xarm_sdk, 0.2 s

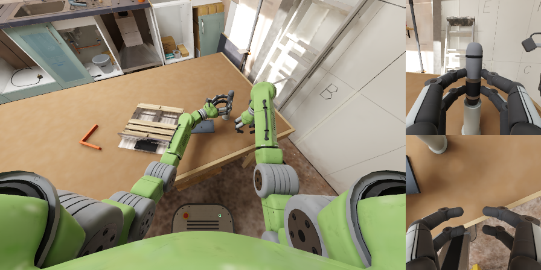R 510 -224 850, 2 0 -100, -4 -100 0, 30, tips 18 -23 131, 18 23 131, -18 23 131, -18 -23 131. L 665 -140 900, 50 -86 6, -86 -50 2, 20, tips 18 19 145, 18 -17 145, -18 -18 145, -18 19 146. Base. Head 0 58. Camera 102 0 1456, 53 0 -85, 0 -100 0
right.set_servo_cartesian([510.1, -223.7, 849.9, -180.0, -1.2, -2.2])
right.set_gripper_position(204)
right.move_thumb(18.4, -23.2, 130.8)
right.move_index(18.4, 23.0, 130.5)
right.move_middle(-18.4, 23.2, 130.6)
right.move_ring(-18.4, -22.9, 130.5)
left.set_servo_cartesian([664.7, -139.9, 899.9, 13.7, -86.2, 106.5])
left.set_gripper_position(136)
left.move_thumb(18.3, 18.8, 145.1)
left.move_index(18.4, -17.4, 145.3)
left.move_middle(-18.4, -18.3, 145.3)
left.move_ring(-18.4, 19.4, 145.6)
base.move(0.0, 0.0, 0.0)
head.move(0.0, 57.9)

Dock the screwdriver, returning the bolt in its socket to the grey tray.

right.set_servo_cartesian([510.3, -223.9, 849.9, -180.0, -1.2, -2.2])
right.move_thumb(18.4, -22.4, 130.8)
right.move_index(18.4, 23.1, 130.4)
right.move_middle(-18.4, 23.3, 130.5)
right.move_ring(-18.4, -23.4, 130.5)
left.set_servo_cartesian([664.8, -140.3, 899.9, 13.2, -86.2, 106.9])
left.set_gripper_position(37)
left.move_thumb(18.3, -1.2, 137.2)
left.move_index(18.4, 10.6, 132.3)
left.move_middle(-18.4, 12.6, 129.3)
left.move_ring(-18.4, -10.7, 132.6)
